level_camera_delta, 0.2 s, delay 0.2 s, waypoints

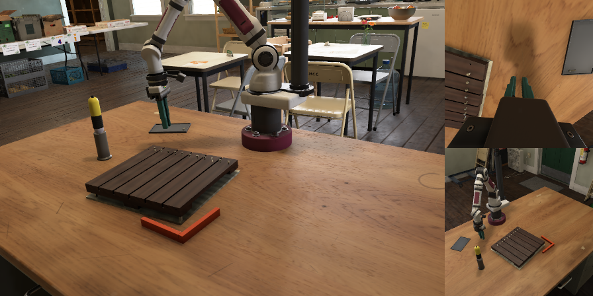R -217 421 1250, 7 100 -1, 27 -1 96, 12. Camera 506, -3 38 92, 100 7 0

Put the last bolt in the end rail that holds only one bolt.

R510505530499467485500
